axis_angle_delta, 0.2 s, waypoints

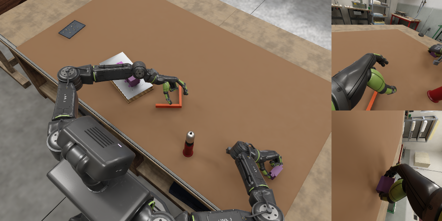R 557 -417 783, -10 -76 -64, 99 -13 0, 47, tips 15 15 124, 24 77 125, 6 77 125, -10 40 59, -21 40 54. L 552 105 875, -16 -69 -71, -97 25 -1, 75, tips 15 -2 124, 24 -92 126, 7 -92 125, -10 -40 66, -21 -39 59. Base. Camera -34 -308 1863, 42 35 -84, 63 -77 0

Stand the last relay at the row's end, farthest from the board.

right position: 0.0 0.1 0.2; gripper: 3.2; thumb: 0.0 1.3 -0.1; index: -0.1 -0.6 -0.1; middle: 0.0 -0.8 -0.2; ring: 0.0 0.1 -0.2; little: 0.0 0.1 -0.2
left position: 0.0 0.0 0.0; thumb: 0.0 0.0 0.0; index: 0.0 0.0 0.0; middle: 0.0 0.0 0.0; ring: 0.0 0.0 0.0; little: 0.0 0.0 0.0
base: 0.0 0.0 0.0
